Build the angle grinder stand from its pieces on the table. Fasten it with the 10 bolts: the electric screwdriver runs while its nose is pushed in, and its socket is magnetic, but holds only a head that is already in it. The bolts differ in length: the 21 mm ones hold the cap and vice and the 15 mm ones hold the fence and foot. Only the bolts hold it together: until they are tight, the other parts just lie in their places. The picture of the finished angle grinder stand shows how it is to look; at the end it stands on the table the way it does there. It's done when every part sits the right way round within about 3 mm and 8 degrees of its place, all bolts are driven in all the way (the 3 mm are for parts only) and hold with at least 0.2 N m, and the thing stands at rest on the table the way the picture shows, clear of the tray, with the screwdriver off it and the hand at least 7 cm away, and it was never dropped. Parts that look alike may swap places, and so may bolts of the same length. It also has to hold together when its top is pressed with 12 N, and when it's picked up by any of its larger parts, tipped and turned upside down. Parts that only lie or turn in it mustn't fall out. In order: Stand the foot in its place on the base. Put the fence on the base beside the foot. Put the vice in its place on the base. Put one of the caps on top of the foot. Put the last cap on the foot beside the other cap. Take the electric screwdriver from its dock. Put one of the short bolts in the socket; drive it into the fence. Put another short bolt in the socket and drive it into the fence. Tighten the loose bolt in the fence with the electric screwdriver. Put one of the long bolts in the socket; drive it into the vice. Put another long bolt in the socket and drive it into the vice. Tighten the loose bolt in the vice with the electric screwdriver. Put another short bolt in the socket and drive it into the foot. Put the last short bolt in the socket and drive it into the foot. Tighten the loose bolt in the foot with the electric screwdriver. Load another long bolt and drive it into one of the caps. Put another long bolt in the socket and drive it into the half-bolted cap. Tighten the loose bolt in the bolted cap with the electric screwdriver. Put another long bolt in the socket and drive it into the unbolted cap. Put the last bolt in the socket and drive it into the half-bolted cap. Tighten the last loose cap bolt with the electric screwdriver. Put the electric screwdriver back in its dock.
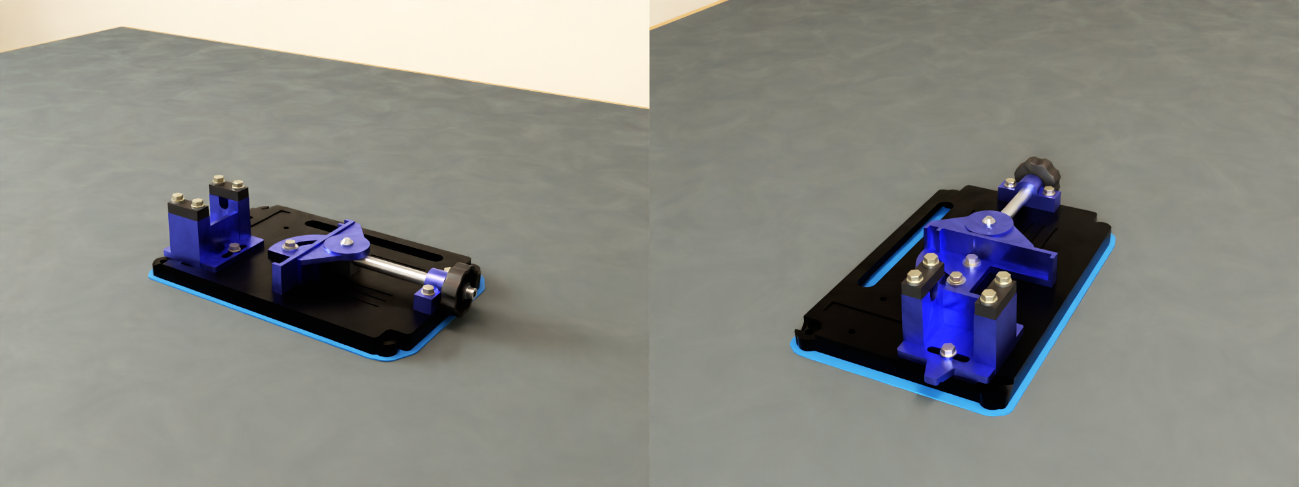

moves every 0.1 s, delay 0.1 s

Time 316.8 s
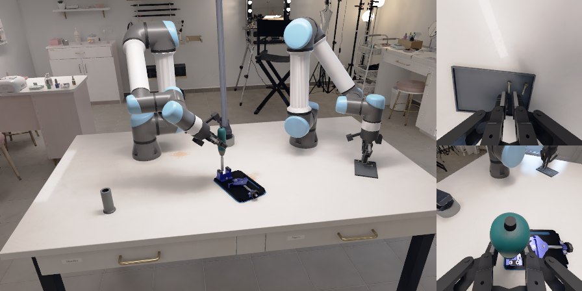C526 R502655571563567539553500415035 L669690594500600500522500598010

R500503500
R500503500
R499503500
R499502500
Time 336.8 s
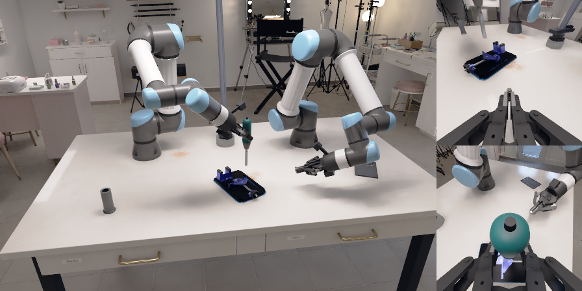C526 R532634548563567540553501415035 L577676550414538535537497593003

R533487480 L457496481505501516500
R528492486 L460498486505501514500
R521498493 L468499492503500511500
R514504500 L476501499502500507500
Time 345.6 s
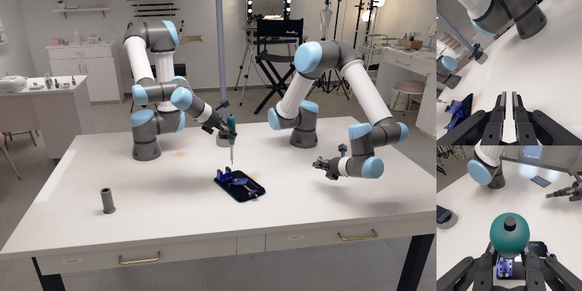C526 R512640570564566539552499415035 L605677562462543582579561504010

R494508505 L540504516480525507500
R499505501 L540504517480525507500
L541505518480525507500
R500499500 L539505518480524507500
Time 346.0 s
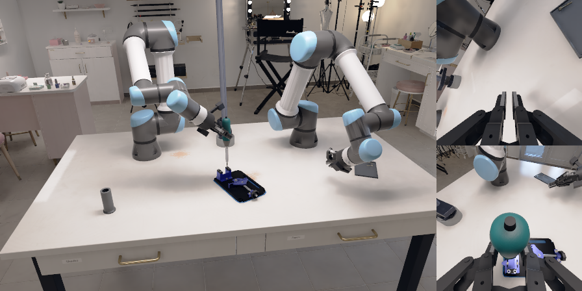C526 R508644573563566540553500415035 L622679570484564575565564460010

L539505517480524507500
L539505516480524507500
L540505515480525507500
L539505515480525507500
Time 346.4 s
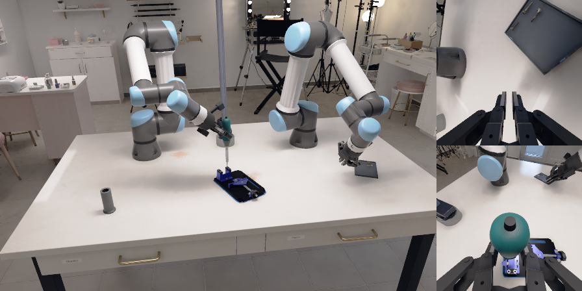C526 R508644573563566540553500415035 L639682578499582557538553424010

L539505516480525507500
L538504516480524506500
L538504516480524507500
L536505514481522506500
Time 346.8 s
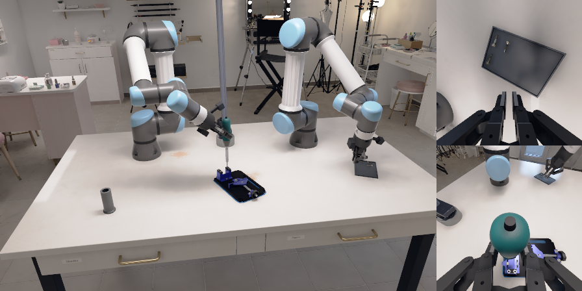C526 R508644573564566539553500415035 L657684586505597526498526403010

L534507513483520505500
L527509510487516504500
L518511507491511503500
L509510504495506501500
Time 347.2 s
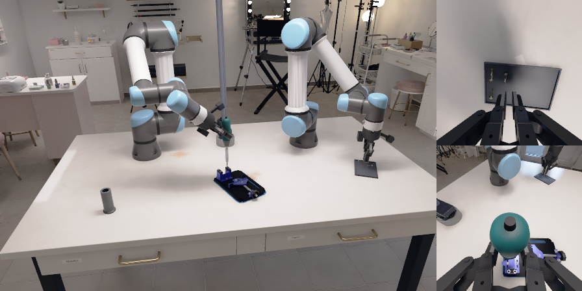C526 R508644573563566539553500415035 L670687592501600503471503404010

L504507502498502500500
L501504501
L500502500
hold
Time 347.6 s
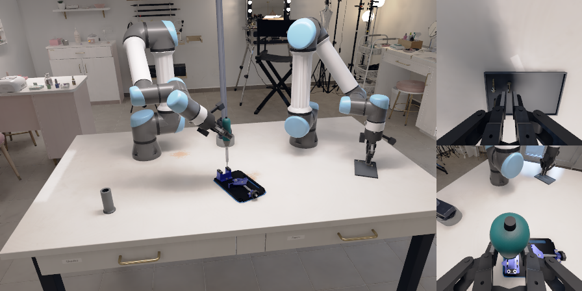C526 R508644573563567539553500415035 L672690593500600500468500405010

hold
hold
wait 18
R499500500
hold
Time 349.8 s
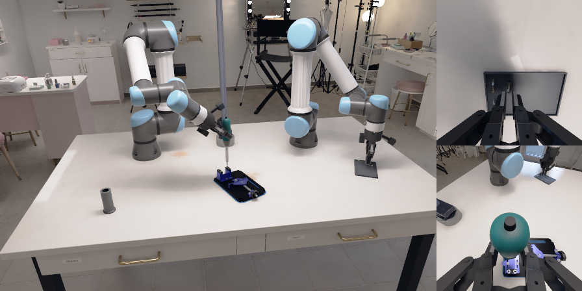C526 R508644573563567539553500415035 L672690592501600500468500405010

R499501499
R500502499
R499502500
R499502500
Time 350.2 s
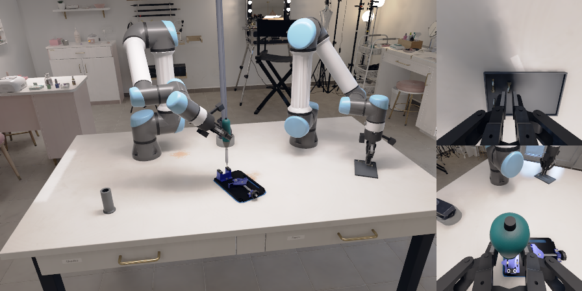C526 R508645572563566540553500415035 L672690593501600500468500405010

R499502500
R500502500
R500502500
R500503500
